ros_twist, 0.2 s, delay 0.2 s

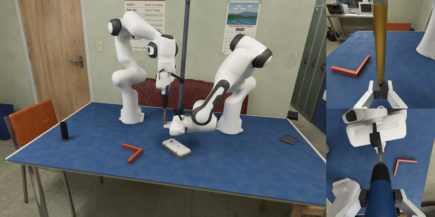R 370 -53 347, 0 -1 -100, 99 -17 0, 37. L 370 -43 137, 1 -99 -13, -100 -1 0, 2. Camera 1489 128 681, -92 -16 -36, -18 98 2

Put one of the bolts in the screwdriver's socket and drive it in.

right_twist: {linear: {x: 0.000, y: 0.000, z: 0.000}, angular: {x: 0.00, y: 0.00, z: 0.00}}
right_gripper: {position: 0.027}
left_twist: {linear: {x: 0.000, y: 0.000, z: -0.002}, angular: {x: 0.00, y: 0.00, z: 0.00}}
left_gripper: {position: 0.014}
